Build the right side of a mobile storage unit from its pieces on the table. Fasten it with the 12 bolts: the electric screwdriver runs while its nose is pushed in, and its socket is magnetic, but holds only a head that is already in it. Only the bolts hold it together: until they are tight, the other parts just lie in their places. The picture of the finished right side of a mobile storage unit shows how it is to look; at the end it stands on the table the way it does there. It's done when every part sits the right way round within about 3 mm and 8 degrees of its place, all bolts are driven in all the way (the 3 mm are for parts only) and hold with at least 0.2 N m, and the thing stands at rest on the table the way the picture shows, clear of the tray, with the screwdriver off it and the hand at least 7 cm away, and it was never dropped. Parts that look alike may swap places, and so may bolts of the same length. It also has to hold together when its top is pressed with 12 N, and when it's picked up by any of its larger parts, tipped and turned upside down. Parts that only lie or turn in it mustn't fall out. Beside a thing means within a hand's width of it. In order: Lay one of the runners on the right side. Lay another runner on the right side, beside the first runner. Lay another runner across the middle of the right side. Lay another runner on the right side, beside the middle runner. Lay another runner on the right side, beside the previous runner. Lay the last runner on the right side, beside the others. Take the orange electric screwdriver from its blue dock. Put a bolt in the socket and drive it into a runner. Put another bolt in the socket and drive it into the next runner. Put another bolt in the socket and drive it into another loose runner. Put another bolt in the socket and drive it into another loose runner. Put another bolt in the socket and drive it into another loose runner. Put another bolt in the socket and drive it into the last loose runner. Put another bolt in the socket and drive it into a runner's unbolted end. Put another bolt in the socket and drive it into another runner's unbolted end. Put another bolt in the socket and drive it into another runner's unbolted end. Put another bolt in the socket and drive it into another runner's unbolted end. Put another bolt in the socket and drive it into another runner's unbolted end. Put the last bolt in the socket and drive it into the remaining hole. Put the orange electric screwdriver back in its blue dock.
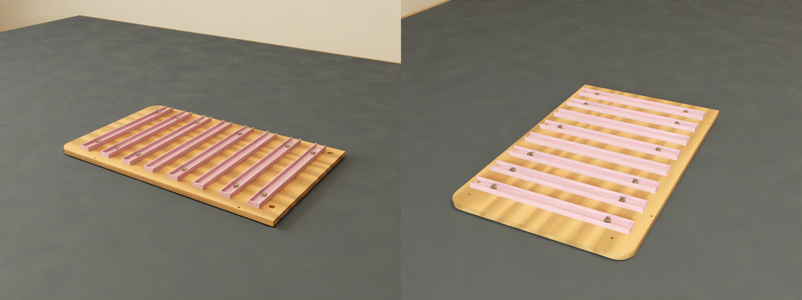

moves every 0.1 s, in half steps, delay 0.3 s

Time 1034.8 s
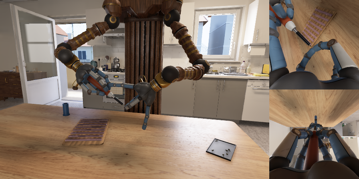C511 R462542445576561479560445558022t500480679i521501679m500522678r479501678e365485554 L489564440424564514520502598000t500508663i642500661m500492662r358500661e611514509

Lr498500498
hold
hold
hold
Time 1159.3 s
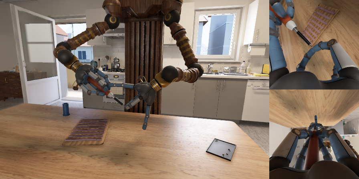C511 R461542445577560479560442554022t500480679i521499678m501521677r479501677e364483553 L489564439424564508515505599000t500507662i641500661m500493662r359500661e606521517

Rt501528482
Rt501528482
Rt501528482
Rt501528482
Rt501528482
Rt501528482
Rt501528482
Rt501528482
Rt501528482
Rt501528482
Rt501528482
Rt501528482
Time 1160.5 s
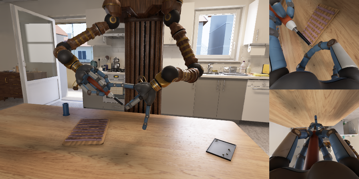C511 R461542445577560479560442554022t500480679i521499678m501521677r479501677e364483553 L489564439424564508515505599000t500507662i641500661m500493662r359500661e606521517

Rt501528482 Lt500502500i502500499m500499500r498500499
Rt501528482 Lt500504500i504500497m500496500r496500497
Rt501528482i457500467 Lt500505500i504500497m500495500r496500497
Rt501528482
Rt501528482 Lr499500499
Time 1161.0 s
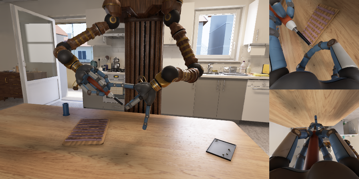C511 R461542445577560479560442554022t500480679i521499678m501521677r479501677e364483553 L489564439424564508515505599000t500510662i645500659m500491662r356500659e606521517

Rt501528482
Rt501528482
Rt501528482
Rt501528482 Lr498500498
Rt501528482i457501467
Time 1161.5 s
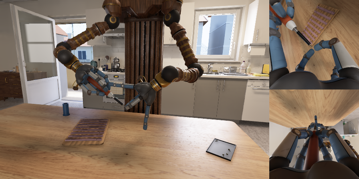C511 R461542445577560479560442554022t500480679i521499678m501521677r479501677e364483553 L489564439424564508515505599006t500513662i645500658m500488662r356500659e606521517

Rt501528482
Rt501528482
Rt501528482
Rt501528482
R498494504t501528482 L508498501
R492492503500500502500t501528482 L516498499
R492496499499500508500t501528482m499460470 L535500495498502500500
R495504493500496518500t501528482 L555502491496504496500e524488496
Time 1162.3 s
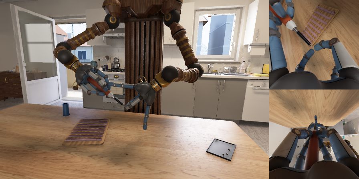C511 R461542445577560479560442554022t500480679i521499678m501521677r479501677e364483554 L489564439424564508515505599006t500513662i645500658m500488662r356500659e606521518

R497510490502494528500t501528482 L572508482493508491500
R497516486501494532500t501528482e496436435 L582516475489514485500
R499518486501494532500t501528482 L589520472485516483500
R497518486501494534500t501528482 L593522472486516481500e541466471
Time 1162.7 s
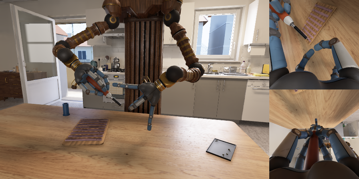C511 R459543444571567480565448555022t500480679i521499678m501521677r479501677e362476548 L498564437425566508517507598006t500513662i645500658m500488662r356500659e611519518

R497518488501494534500t501528482 L592522476486518481500
R497516488501494532500t501528482 L591520474486518481500
R497516486503492532500t501528482e530450428 L589522472486516481500e530464475
R497518486503492532500t501528482 L589522472486518481500
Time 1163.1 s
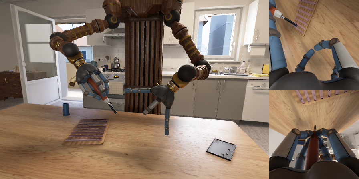C511 R458549440551585485574467559022t500480679i521499678m501521677r479501677e363464533 L521570430437577509532516593006t500513662i645500658m500488662r356500659e620512514

R497518484503492534500t501528482 L589522470486518481500
R497518486503492534500t501528482m500460470r538500472 L587522471488518481500
R497516486503492532500t501528482 L589522472490518479500e523464470
R495520486505492533500t501528482e560474433 L589520472488518479500
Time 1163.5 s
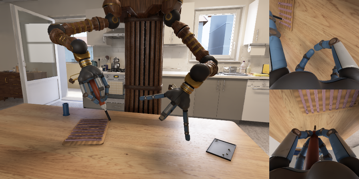C511 R456555436529595489576484563022t500480679i521499678m501521677r479501677e371454519 L542576423450586508547520586006t500513662i645500658m500488662r356500659e627505510

R497522486505492531500t501528482 L587518471488518481500
R497522488504492526500t501528482 L587522473490520481500
R498520496502494518500t501528482 L589524474492520479500e509468469
R498514500t501528482 L589522474492520479500
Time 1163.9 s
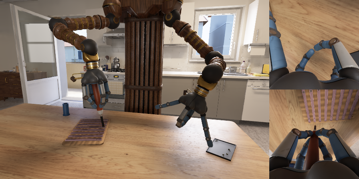C511 R455560432506600494574500567022t500480679i521499678m501521677r479501677e383448505 L562581417463593506562519576006t500513662i645500658m500488662r356500659e632498506

R498510504t501528482r538499472 L591520474492520479500
Rt501528482 L588520476492520479500
Rt501528482 L584520475492520479500e500472472
Rt501528482 L584520475492520479500
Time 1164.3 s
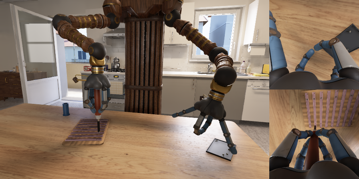C511 R455564431498600495572505569022t500480679i521499678m501521677r479501677e388449501 L580587411476597505574514565006t500513662i645500658m500488662r356500659e635492502

Rt501528482 L576518479494518481500
Rt501528482 L562514481495514484500
Rt501528482 L543510488495510488500
Rt501528482 L527504494497506492500
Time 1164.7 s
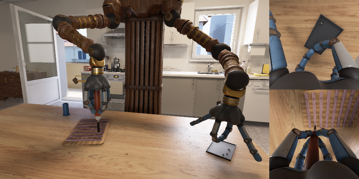C511 R455564432498600495572505569022t500480679i521499678m501521677r479501677e388449501 L600592405492600503585506552006t500513662i645500658m500488662r356500659e636488498

Rt501528482 L514500499
Rt501528482 L504498500498500498500
Rt501528482
Rt501528482
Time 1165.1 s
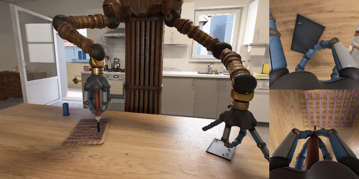C511 R455564432498600495572505569022t500480679i521499678m501521677r479501677e388449501 L610595402499600501589500546006t500513662i645500658m500488662r356500659e635487497

Rt501528482
Rt501528482
Rt501528482
Rt501528482
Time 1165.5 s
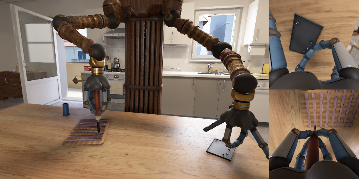C511 R455564432498600495572505569022t500480679i521499678m501521677r479501677e388449501 L610595402500600500589500546006t500513662i645500658m500488662r356500659e636487497

Rt501528482
Rt501528482
Rt501528482
Rt501528482
Rt501528482
Rt501528482
Rt501528482
Rt501528482
Rt501528482
Rt501528482
Rt501528482
Rt501528482
Rt501528482
Rt501528482
Rt501528482
Rt501528482
Rt501528482
Rt501528482
Rt501528482
Rt501528482
Rt501528482
Rt501528482
Rt501528482
Rt501528482
Rt501528482
R498500502t501528482 L497502508502500500500
R494506501t501528482 L495512514506500503500
R492512501t501528482 L493520515508502505500
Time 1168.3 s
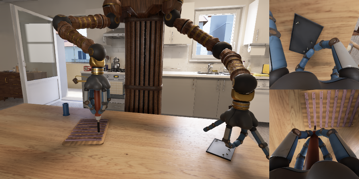C511 R455564432498600495572505569022t500480679i521499678m501521677r479501677e388449501 L610595402500600500589500546006t500513662i645500658m500488662r356500659e636487497

R494512501t501528482 L491526515508502505500
R496508502t501528482e508504495 L493524511506500503500
Rt501528482 L495518506
R498498504t501528482 L500508502r498500498
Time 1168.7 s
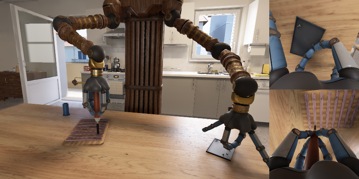C511 R454567431498600495572505569022t500480679i521499678m501521677r479501677e388451502 L609599404497600506589500545006t500513662i645500658m500488662r356500659e632488495

Rt501528482
Rt501528482
Rt501528482 Lr498499498
Rt501528482 Lt500496501m500504501
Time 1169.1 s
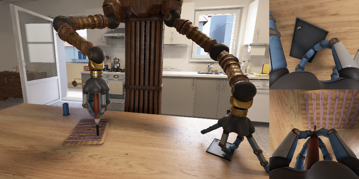C511 R453568432498600495572505569022t500480679i521499678m501521677r479501677e388451501 L608602405497600505589500545006t500513662i645500658m500488662r355500659e631490495

Rt501528482
R498498502t501528482 Lt500496500m500505500r499500499
Rt501528482 Lt500500499m500501499
R498496500t501528482 Lt500497498i498500502m500504497r501500501
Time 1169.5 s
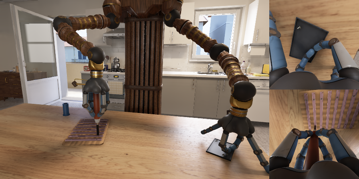C511 R453568432498600495572505569022t500480679i521499678m501521677r479501677e389451501 L608602405497600505589500546000t500509663i645500658m500491663r356500659e631490495

Rt501528482 Li495500504r504500504
R500496502t501528482 L500498504i493500506r506500505
R502496504t502528482 Li493500505r508500506e488492481
Rt502528482 L498498504i493500505r508500506
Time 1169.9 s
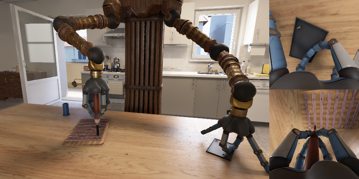C511 R453568431498600495572505569022t500480679i521499678m501521677r479501677e389451501 L608602405497600505589500546000t500508662i642500661m500492662r356500659e631490495

R497498506t502528482 L498496504
R495498506t502528482 Li493500505r508500506
R494496503t502528482 Li493500505
R496496502t502528482
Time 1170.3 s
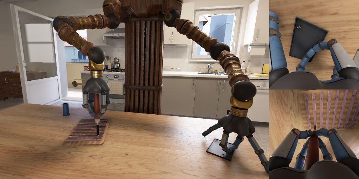C511 R453568432498600495572505569022t500480679i521499678m501521677r479501677e388451501 L608602404497600505589500546000t500507662i635500667m500492662r358501660e632489495

R498496498t502528482
R500498498t502528482 Li499500500r508499506
R504496498t502528482 L499498506
R504496502t502528482 Li499500500
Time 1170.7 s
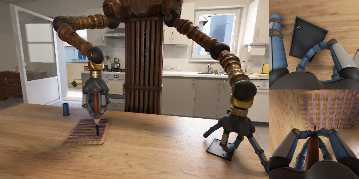C511 R453568431498600495572505569022t500480679i521499678m501521677r479501677e388451502 L608601404497600505589500546000t500507662i628500671m500492662r358501661e632488495

R503496506t502528482 Li499500501r508500506
R499498506t502528482 L497500506
R496498504498500500500t502528482
R496498504t502528482
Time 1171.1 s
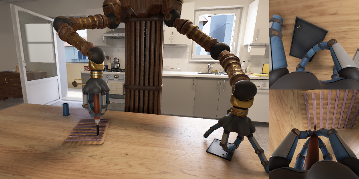C511 R454568432498600495572505569022t500480679i521499678m501521677r479501677e389451501 L608601404497600505589500546000t500507662i627500671m500492662r359500662e632488495

R496498504t502528482
Rt502528482 Li500500499
R498498502t502528482
Rt502528482
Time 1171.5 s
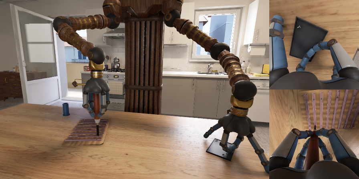C511 R453568432498600495572505569022t500480679i521499678m501521677r479501677e388451502 L608601404497600505589500546000t500507662i627500672m500492662r359500662e632488495

Rt502528482
Rt502528482
Rt502528482 Li500500501
Rt502528482
Rt502528482
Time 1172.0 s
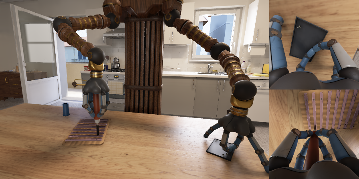C511 R453569432498600495572505569022t500480679i521499678m501521677r479501677e388452502 L608601404497600505589500545000t500507662i627500671m500492662r359500662e632488495

Rt502528482
Rt502528482
Rt502528482 Li500500499
Rt502528482 Lt500499499
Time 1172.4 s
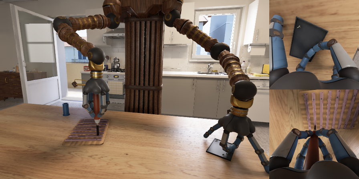C511 R453569432498600495572505569022t500480679i521499678m501521677r479501677e388452502 L608601404497600505589500545000t500507662i627500672m500492662r359500662e632488495

Rt502528482
Rt502528482m500460469
Rt502528482
Rt502528482 Li500500501
Rt502528482
Rt502528482
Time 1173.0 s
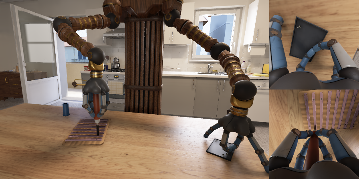C511 R453569432498600495572505569022t500480679i521499678m501521677r479501677e388452502 L608601404497600505589500545000t500508662i627500671m500492662r359500662e632488495

Rt502528482
Rt502528482
Rt502528482 Li501500499
Rt502528482
Rt502528482 Li500500499
Rt502528482 Li499500500
Rt502528482
Rt502528482i457501466
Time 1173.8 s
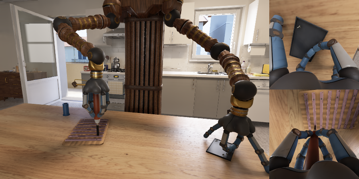C511 R453569432498600495572505569022t500480679i521499678m501521677r479501677e388452502 L608601404497600505589500545000t500508662i626500671m500492662r359500662e632488495

Rt502528482
Rt502528483
R500502502t502528483 L497498506
R500506502t502528482 L497494506
R498508504t502528482 L497486506
R497512506t502528482 L497478506r508500506
R497512506t502528482 L490466505504498502500r508500505
R497512506t502528482 L475456506504494504500r508500505
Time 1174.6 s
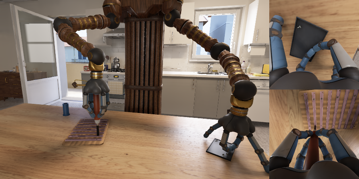C511 R454569432498600495572505569022t500480679i521499678m501521677r479501677e389452502 L608600405497600506589500545000t500508662i626500672m500492662r362500664e632488495

R499512506t502528482m499460470 L448458516505488510500
R499514506t502528482 L423466525509482517500e498508504
R500516504t502528482 L409472530508478519500
R500518504t502528482 L407472530510478519500
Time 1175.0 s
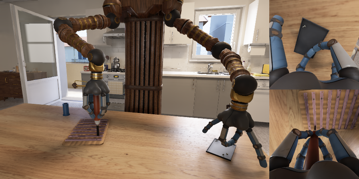C511 R453570432498600494572505569022t500480679i521499678m501521677r479501677e389453502 L604593406494600507587502549000t500508662i626500672m500492662r371500670e635487496

R497520506t500530480i459501470m499461472 L407474528510478519500e484518505
R497522508 L409476526510478519500
R497524508 L409476528510478519500
R499526508 L407476530510478521500e483528511
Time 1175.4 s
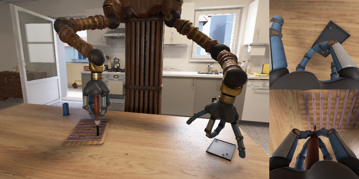C511 R453570432498600495572505569022t500480679i521499678m501521677r479501677e389453502 L582586413477597512576510564000t500508662i626500672m500492662r373500671e634491499

R499530508 L405476530512478519500
R499532508 L405476532512480519500
R499534508 L403476530512480519500
R499536508 L405476530514480519500e475528510
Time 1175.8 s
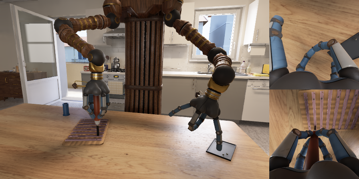C511 R454571432498600494572506569022t500480679i521499678m501521677r480502677e389454502 L563581418463592514564514576000t500508662i626500672m500493662r373500671e630497502

R497538508e512518497 L407478528516480520500
R497540508 L409478526517480518500
R497542510 L405476526517482518500
R497546510 L403474528516482520500e467530513
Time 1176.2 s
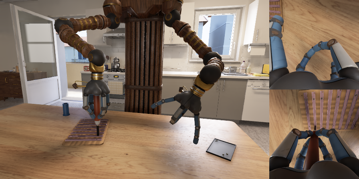C511 R454571432498600494572506569022t500480679i521499678m501521677r480502677e390453501 L542576425449584516549513586000t500508662i626500672m500493662r373500672e625504506

R497548510 L407476528514482519500
R499550510 L413480529515482517500
L423482525515484515500e472528518
L438486521511488513500
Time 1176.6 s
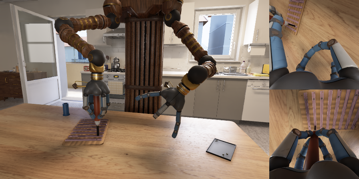C511 R454571432498600494572506569021t500480679i521499678m501521677r480502677e390453501 L518569432434573517532507594000t500508662i626500672m500493662r373500672e617510509

R497550510 L457490512507492509500
L473494506505494507500
R497552512 L488498501
hold
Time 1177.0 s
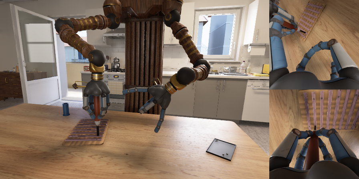C511 R454571432498600494572506569021t500480679i521499678m501521677r480502677e390454501 L504566436426565517523500597000t500508662i626500672m500493662r373500672e612515512

hold
R499552510 L498500500
hold
hold
